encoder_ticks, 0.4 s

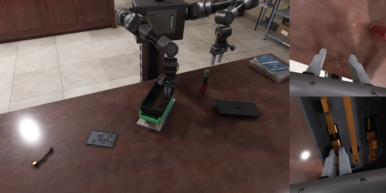R joints 106 -1 -128 68 -59 28 17, 612 -72 98, -1 0 -100, -57 -82 0, 7. L joints 122 43 -121 123 -71 15 6, 450 300 180, 0 0 -100, 34 -94 0, 50. Torso joints 659. Base. Camera 1580 -403 922, -75 15 -64, 19 98 0
3250,2032,591,2827,1378,2371,2241,7,3440,2533,672,3443,1244,2223,2120,50,659,0,0,2048

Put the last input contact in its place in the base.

3245,2030,589,2824,1381,2366,2241,0,3440,2533,672,3443,1244,2223,2119,50,659,0,0,2048
